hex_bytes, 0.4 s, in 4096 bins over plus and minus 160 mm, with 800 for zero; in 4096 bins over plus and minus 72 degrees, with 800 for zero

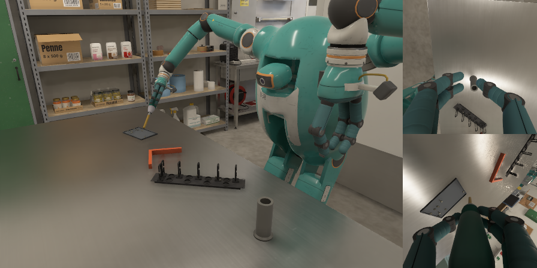R -237 362 1354, -26 63 -73, 38 -63 -68, 26, tips 0 -23 145, 12 21 146, -12 20 146. L 235 218 494, 0 100 0, -85 0 -52, 22, tips 0 20 145, 12 -19 147, -12 -18 146. Base. Camera 1259, -1 36 93, 100 2 0

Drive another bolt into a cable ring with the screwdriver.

95A60B793701790AA7E94800800800800800800800800800800800800800800800D36800800800800800800800800800800800800
